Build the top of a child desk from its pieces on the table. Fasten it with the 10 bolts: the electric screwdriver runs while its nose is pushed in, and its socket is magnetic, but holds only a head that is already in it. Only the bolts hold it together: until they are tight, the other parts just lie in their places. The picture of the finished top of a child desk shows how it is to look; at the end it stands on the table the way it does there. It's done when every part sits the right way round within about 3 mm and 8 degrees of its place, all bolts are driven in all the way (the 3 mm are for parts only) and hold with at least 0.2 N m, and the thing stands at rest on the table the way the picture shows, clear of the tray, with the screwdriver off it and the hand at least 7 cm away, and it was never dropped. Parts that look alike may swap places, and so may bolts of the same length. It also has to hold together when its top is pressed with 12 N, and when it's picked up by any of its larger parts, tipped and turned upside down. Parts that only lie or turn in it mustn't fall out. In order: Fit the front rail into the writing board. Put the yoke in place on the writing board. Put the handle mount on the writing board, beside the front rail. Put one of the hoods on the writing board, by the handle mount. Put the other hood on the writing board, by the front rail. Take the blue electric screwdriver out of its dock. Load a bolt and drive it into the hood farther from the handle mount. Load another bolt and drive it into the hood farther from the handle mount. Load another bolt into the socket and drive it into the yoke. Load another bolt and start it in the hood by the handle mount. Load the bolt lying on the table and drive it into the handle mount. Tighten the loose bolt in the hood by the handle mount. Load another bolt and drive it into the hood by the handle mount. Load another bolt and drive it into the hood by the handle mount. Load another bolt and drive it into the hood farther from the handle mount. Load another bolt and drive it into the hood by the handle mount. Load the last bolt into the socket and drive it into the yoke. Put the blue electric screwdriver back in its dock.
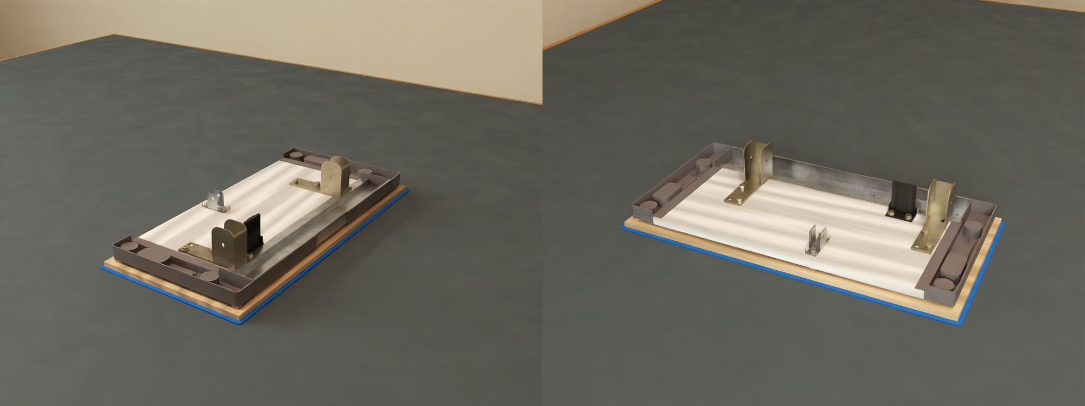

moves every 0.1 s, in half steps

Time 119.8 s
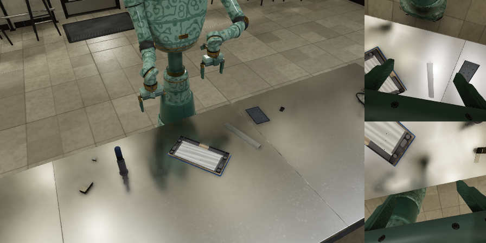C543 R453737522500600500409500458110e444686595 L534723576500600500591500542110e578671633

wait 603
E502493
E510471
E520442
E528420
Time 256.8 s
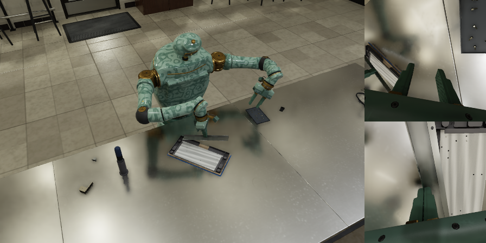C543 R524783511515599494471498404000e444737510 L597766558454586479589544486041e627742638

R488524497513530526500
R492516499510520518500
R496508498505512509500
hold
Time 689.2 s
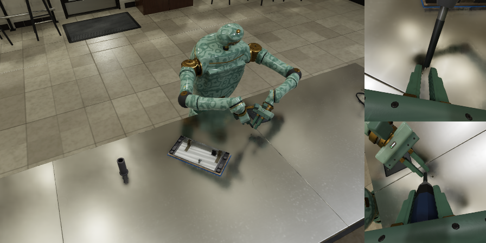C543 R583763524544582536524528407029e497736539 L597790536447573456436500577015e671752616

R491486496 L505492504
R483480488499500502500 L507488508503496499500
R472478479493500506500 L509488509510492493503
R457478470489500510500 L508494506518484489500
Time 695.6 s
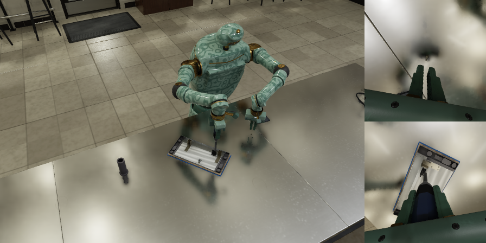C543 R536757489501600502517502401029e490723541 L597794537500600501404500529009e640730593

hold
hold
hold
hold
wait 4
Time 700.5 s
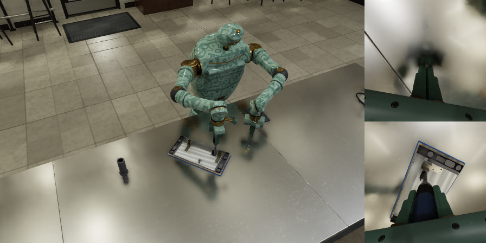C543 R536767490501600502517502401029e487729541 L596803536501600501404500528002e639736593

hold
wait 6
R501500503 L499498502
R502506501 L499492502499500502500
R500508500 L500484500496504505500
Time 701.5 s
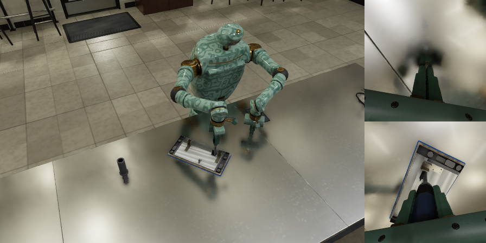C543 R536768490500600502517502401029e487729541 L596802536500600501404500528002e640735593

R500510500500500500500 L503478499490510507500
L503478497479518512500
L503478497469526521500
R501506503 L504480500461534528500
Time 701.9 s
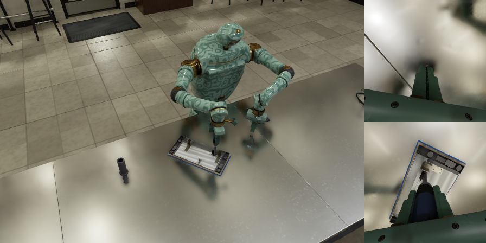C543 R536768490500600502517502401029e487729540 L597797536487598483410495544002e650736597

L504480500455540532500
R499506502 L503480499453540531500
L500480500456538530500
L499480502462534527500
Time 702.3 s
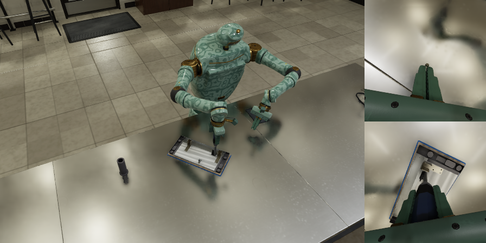C543 R536768490500600501517501401029e487729541 L597793536458581460428496569002e667746610

R500506500 L498482499471526520500
L498488499483516512500
L498492499490508507500
L498496499
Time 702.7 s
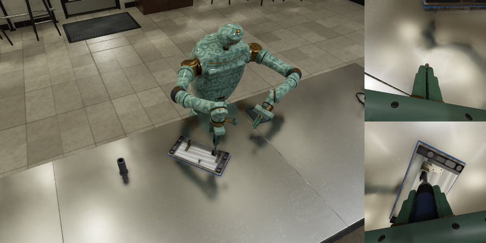C543 R536769490500600502517502401029e487729541 L597790536447572456436500577002e671751616

R499506502
hold
hold
R500502500
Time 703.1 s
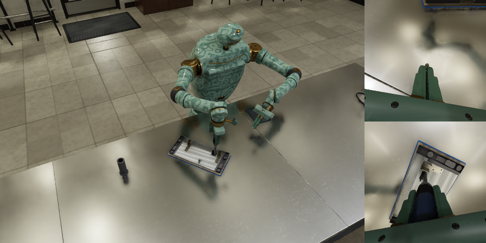C543 R536769490500600501517501401029e487730541 L597791536447572456436500577002e671752616

R499498502
R499498502
hold
hold
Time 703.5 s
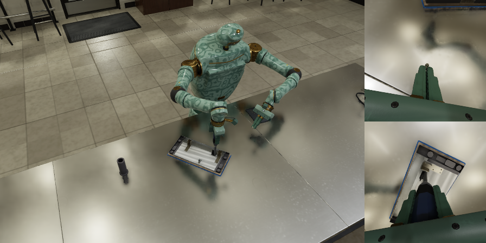C543 R536768490500600501517501401029e487729541 L597791535447572456436500577002e671751616

hold
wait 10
R499496502
R497492501
R499480502
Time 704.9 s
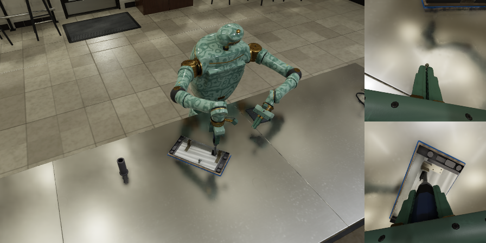C543 R536768490501600502517502401029e487729541 L597791535447572456436499577002e671752616

R500466500
R499454502
R501446503
R509446509502500496500
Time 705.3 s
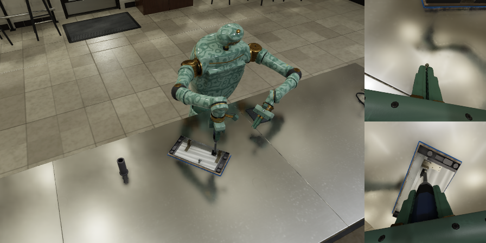C543 R536759489500600502517502401029e489724541 L597791535447572456436500577002e671751616

R520452518505500494500 L499498502
R537468530509500489500
R554484542514500484500
R566498549516500479500
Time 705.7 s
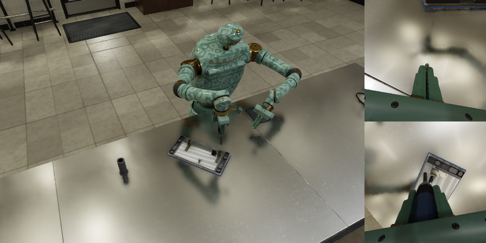C543 R544753495509599508517507402029e491720541 L597791535447572456436500577002e671751616

R577504554520500476500
R580504556520500474500
R582504557520500474500
R581504558520500474500
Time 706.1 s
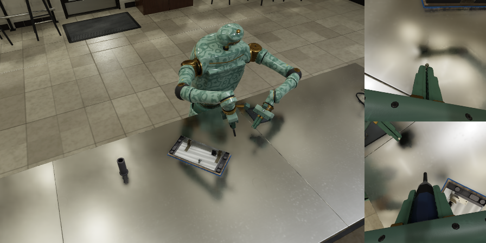C543 R561754507526594522519518403029e494724540 L597791535447572456436500577002e671751616

R581506558520500476500e515522496
R575508553516500479500
R566510547515500481500
R548514535511500485500
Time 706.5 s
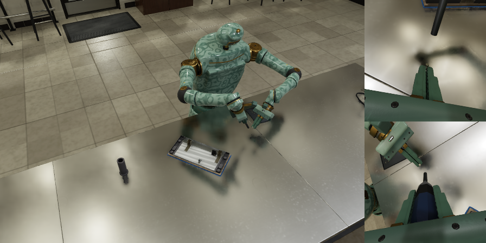C543 R577756518540585534523527406029e497729539 L597791535447572456436500577002e671751616

R531514525506500492500
R515510516
R507506508
R503502503
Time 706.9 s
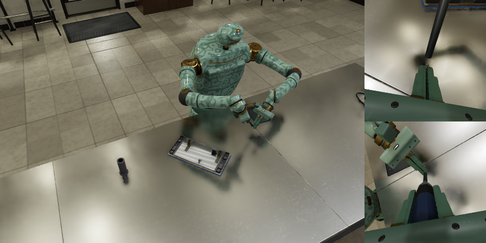C543 R582759522543583536524528407029e498732539 L597791535447572456436500577002e671751616

hold
hold
hold
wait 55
R500500504
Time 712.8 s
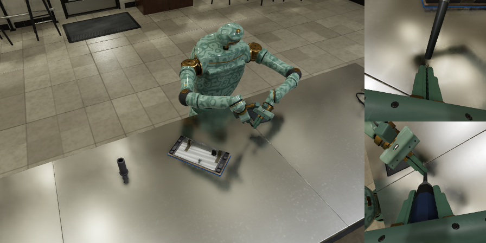C543 R582759522543583536524528407029e498733539 L597791535447572456436500577002e671751616

R501506507
R500512509
R501510507501500498500
R502506505499498497500
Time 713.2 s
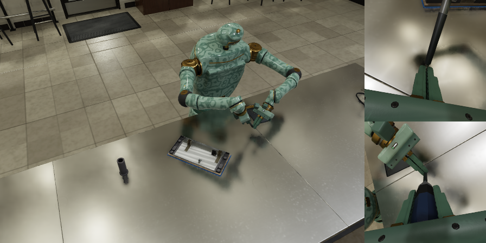C543 R583762523544582536524528407029e497734539 L597791535447572456436499577002e671751616

R502502505495490496500
R501500503485474489500
R501500503471446476500
R501498503458424466500
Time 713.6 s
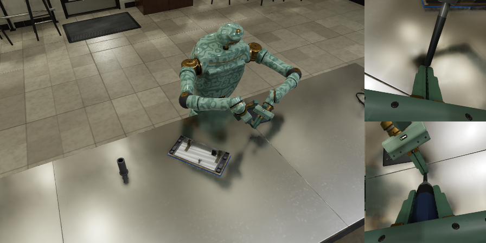C543 R583763524543582536553509416029e498737539 L597791535447573456436499577002e671751616

R501498503454414462500
R501500503457418463500 L499496502
R501500503464432468500
R501500503
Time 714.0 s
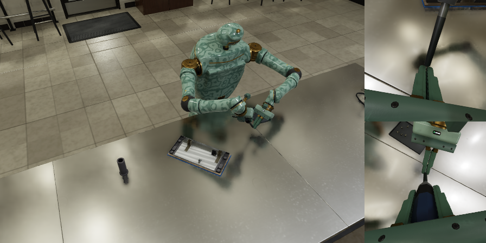C543 R583763524544582536587472459029e501743539 L597791535447573456436500577002e671751616

R500500504513524510500
R501498503536568532500
R501498503545586538500
R501498503544584535500
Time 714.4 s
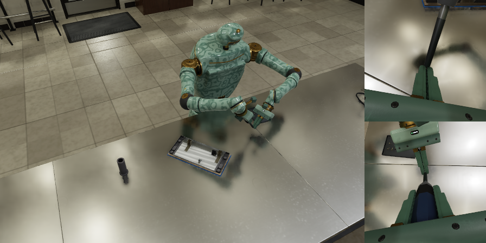C543 R583763524543583536558505419029e499740539 L597791535447573456436499577002e671751616

R499498502540574533500
R501498503529554524500
R501500503510518507500
R499500502497492497500
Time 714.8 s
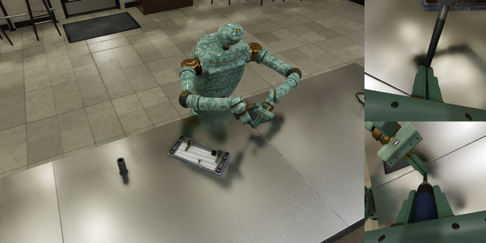C543 R583763524543582537531524408029e498736539 L597791536447573456436499577002e671751616

R499500502495490496500
Re498496499
R501498503
hold
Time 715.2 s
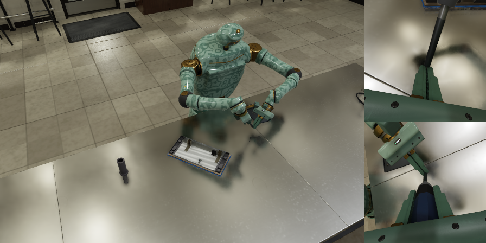C543 R583763524543583537534523409029e498736539 L597791535447573456436500577002e671751616

hold
hold
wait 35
L497498501500500500514
hold
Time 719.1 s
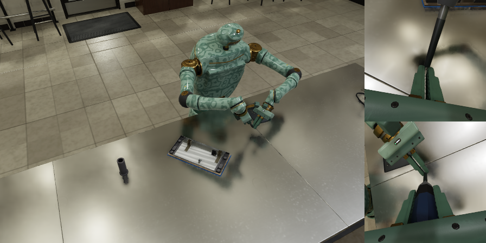C543 R583763524543583537534523409029e498736539 L597790535447573456436500577016e671751616

hold
R497494501 L503498503
R495492498 L505494504
R490486493498500499500 L509488513501500498500
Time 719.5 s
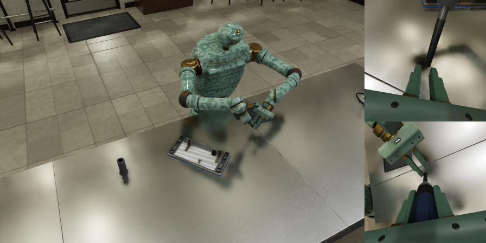C543 R583763524543582537534523409029e498736539 L597790536447573456436499577016e672751616

R483482490497500501500 L514486522502502496503
R469480482493500506500 L520488539507502490500
R453482472489500510500 L523494556513504482494
R437484461487500514500 L526500573518506475500
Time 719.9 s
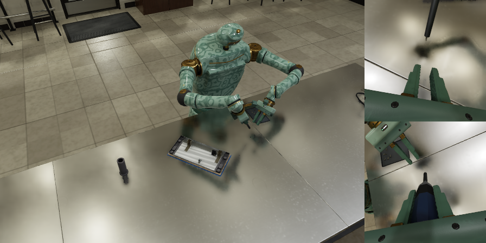C543 R577760519540586532533519408029e495732539 L601788544452579461437501578013e675746620

R423488452483500519500 L529508587523508469500
R417490450479500521500 L531510593526508466500
R415490451479500521500 L534510594526508466500
R416488449481500522500 L535510597525508465500e505446509
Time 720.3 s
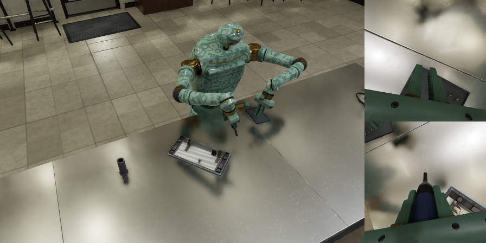C543 R559758508526594520531511406029e489727540 L608790563471593478442501582013e678736623

R417488450480500524500 L533508596525508465503
R417488450482500525500 L532506589526508468500
R417490450485500524500 L530504579522506470495
R429494457487502520500 L523504561517504477500
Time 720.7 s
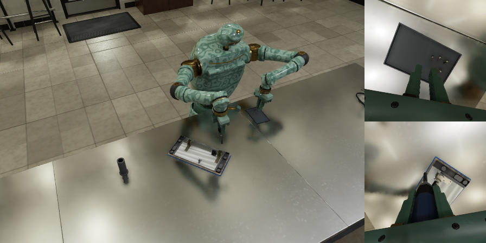C543 R541756497509599507530505405029e486723542 L615791582493600495447501585011e679726625

R447498467489502515500 L515502540512504483500
R466502478493500510500 L508502521509502491500
R483506490498500505500 L502500510
R493506497498500504500
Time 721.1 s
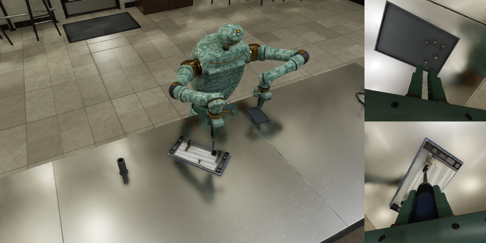C543 R533757491501600502529502404029e485723542 L618792587500600501448499586011e678724624

hold
hold
hold
hold
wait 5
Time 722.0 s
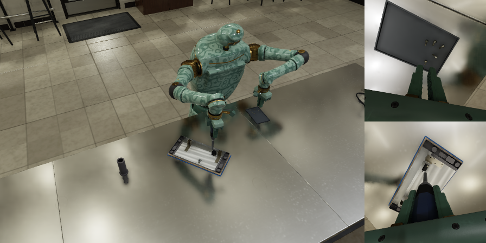C543 R532758491500600502529502404029e485723542 L618792587500600501448499585011e678724624

hold
hold
hold
hold
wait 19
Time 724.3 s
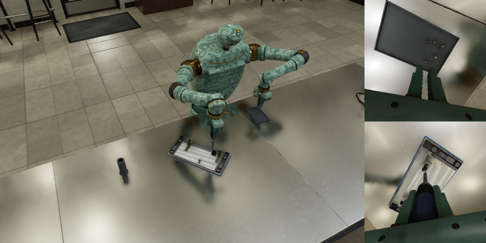C543 R532758491500600502529502404029e485723542 L618792587500600501448499585011e678724624

hold
hold
hold
hold
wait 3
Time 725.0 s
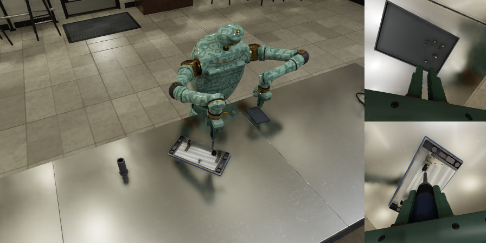C543 R532758491500600502529502404029e485723542 L618792587500600501448499585011e678724624

hold
hold
hold
hold
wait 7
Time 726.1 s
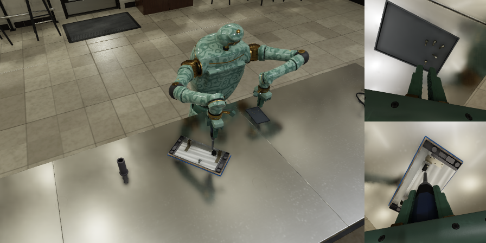C543 R532758491500600502529502404029e485723542 L618792587500600501448499585011e678724624

hold
hold
hold
hold
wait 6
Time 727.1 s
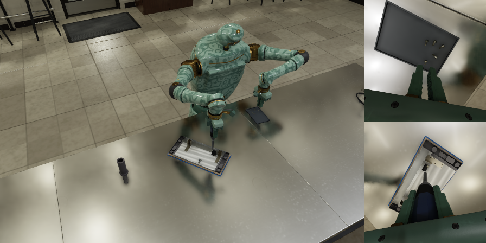C543 R532758491500600502529502404029e485723542 L618792587500600501448499585011e678724624

hold
hold
hold
hold
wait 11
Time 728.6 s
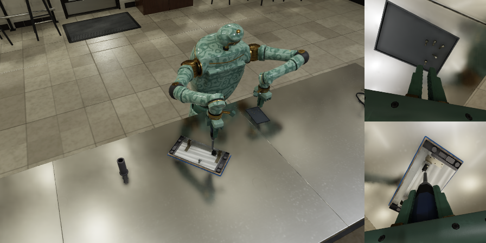C543 R532758491500600502529502404029e485723542 L618792587500600501448499585011e678724624

hold
hold
hold
hold
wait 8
